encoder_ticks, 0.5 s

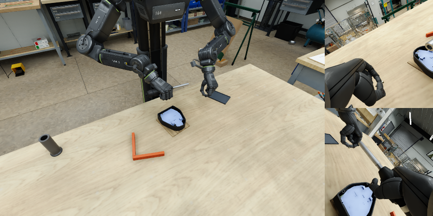R joints 3 49 -26 115 35 -43 11, 472 -209 130, 20 9 -98, 86 47 22, 0, tips 34 50 88, 16 29 61, 5 29 61, -8 26 59, -19 28 55. L joints 38 23 -69 96 15 -63 76, 498 -11 93, -3 -28 -96, -100 1 3, 0, tips 15 -33 90, 16 -43 91, 5 -37 54, -8 -36 48, -18 -34 44. Torso joints 805. Base. Camera 947 -495 617, -63 34 -70, 49 87 -1
2085,2602,1752,3360,2444,1562,2169,0,34,50,88,16,29,61,5,29,61,-8,26,59,-19,28,55,2478,2311,1263,3146,2221,1333,2908,0,15,-33,90,16,-43,91,5,-37,54,-8,-36,48,-18,-34,44,805,0,0,2048

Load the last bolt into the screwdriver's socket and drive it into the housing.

2127,2518,1702,3261,2404,1587,2139,0,29,62,81,16,36,42,5,35,42,-8,34,38,-18,33,38,2478,2311,1263,3146,2221,1334,2907,0,15,-35,90,17,-40,89,5,-37,55,-8,-35,48,-18,-34,44,805,0,0,2048
